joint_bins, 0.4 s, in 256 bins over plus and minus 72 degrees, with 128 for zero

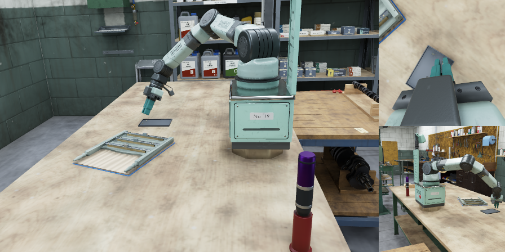R joints 66 76 42 79 -17 35 -80, 506 -325 811, 37 35 -86, 67 -74 -1, 8. Camera 81 1213 1284, 13 -93 -33, -99 -12 -5

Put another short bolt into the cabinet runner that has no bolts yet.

141 146 145 118 132 141 104 24
